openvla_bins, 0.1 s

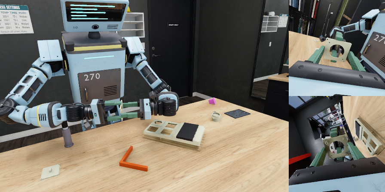R -114 67 790, 100 -6 2, 4 88 47, 70. L -94 65 793, -100 6 -2, -4 -47 88, 76. Base. Camera 1294, -5 -95 -31

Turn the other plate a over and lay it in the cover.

128 128 128 128 128 128 130 128 128 128 128 128 128 137 128 128 128
